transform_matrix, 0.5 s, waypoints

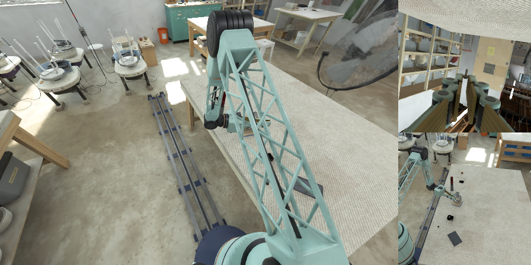R 719 -51 207, 18 -98 -3, 98 19 -5, 8. Base. Head 12 50. Camera 55 226 820, 63 13 -77, 21 -98 0
matrix: -0.052 0.981 0.184 0.719 0.021 0.186 -0.982 -0.051 -0.998 -0.047 -0.031 0.207; gripper: 0.008
base: 0.000 0.000 0.000
head: 0.210 0.874

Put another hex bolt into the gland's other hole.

matrix: 0.023 0.938 0.345 0.796 -0.206 0.342 -0.917 0.020 -0.978 -0.050 0.202 0.225; gripper: 0.006
